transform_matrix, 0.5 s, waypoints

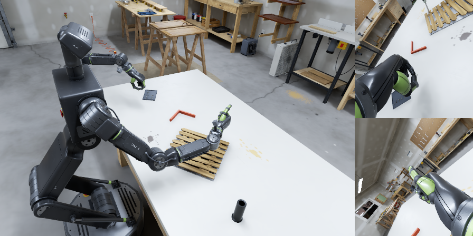R 684 -190 223, 26 96 10, 96 -27 12, 0, tips 68 93 79, 22 40 73, 5 34 64, -11 32 62, -28 41 72. L 401 291 172, -1 0 -100, -82 58 0, 0, tips 18 -40 106, 19 -53 107, 6 -44 69, -10 -41 61, -21 -40 56. Base. Camera -56 -1004 942, 41 70 -59, 88 -48 4
right matrix: -0.142 0.956 0.255 0.684 -0.065 -0.266 0.962 -0.190 0.988 0.120 0.100 0.223; gripper: 0.000; thumb: 0.068 0.093 0.079; index: 0.022 0.040 0.073; middle: 0.005 0.034 0.064; ring: -0.011 0.032 0.062; little: -0.028 0.041 0.072
left matrix: -0.578 -0.816 -0.006 0.401 -0.816 0.578 -0.001 0.291 0.004 0.005 -1.000 0.172; gripper: 0.000; thumb: 0.018 -0.040 0.106; index: 0.019 -0.053 0.107; middle: 0.006 -0.044 0.069; ring: -0.010 -0.041 0.061; little: -0.021 -0.040 0.056
base: 0.000 0.000 0.000

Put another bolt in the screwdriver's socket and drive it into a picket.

right matrix: -0.141 0.956 0.256 0.684 -0.066 -0.267 0.961 -0.190 0.988 0.119 0.101 0.220; thumb: 0.065 0.095 0.079; index: 0.022 0.042 0.068; middle: 0.005 0.037 0.059; ring: -0.012 0.034 0.059; little: -0.028 0.041 0.071
left matrix: -0.578 -0.816 -0.006 0.401 -0.816 0.578 0.000 0.291 0.004 0.005 -1.000 0.172; thumb: 0.017 -0.041 0.106; index: 0.019 -0.052 0.107
